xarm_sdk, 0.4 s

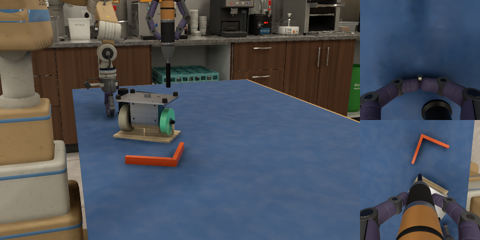R 419 -341 1075, 0 1 -100, -99 13 0, 30, tips 0 -23 146, 0 23 146. L 300 50 758, 0 0 -100, -6 100 0, 0, tips 0 8 129, 0 -7 129. Base. Camera 153 -1349 1139, 27 92 -27, 96 -29 0
right.set_servo_cartesian([419.2, -340.8, 1075.3, 179.8, 0.3, -97.4])
right.set_gripper_position(200)
right.move_thumb(0.0, -23.4, 146.0)
right.move_index(0.0, 22.8, 146.4)
left.set_servo_cartesian([299.7, 50.0, 758.3, -179.8, 0.0, -176.7])
left.set_gripper_position(0)
left.move_thumb(0.0, 8.4, 129.3)
left.move_index(0.0, -6.9, 129.5)
base.move(0.0, 0.0, 0.0)

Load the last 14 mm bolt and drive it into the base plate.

right.set_servo_cartesian([419.2, -341.0, 1076.6, 179.8, 0.3, -97.4])
right.set_gripper_position(98)
right.move_thumb(0.0, 1.5, 135.4)
right.move_index(0.0, -12.2, 129.4)
left.set_servo_cartesian([299.8, 49.3, 757.8, -179.7, 0.0, -176.7])
left.move_thumb(0.0, 4.3, 127.4)
left.move_index(0.0, -0.4, 126.6)
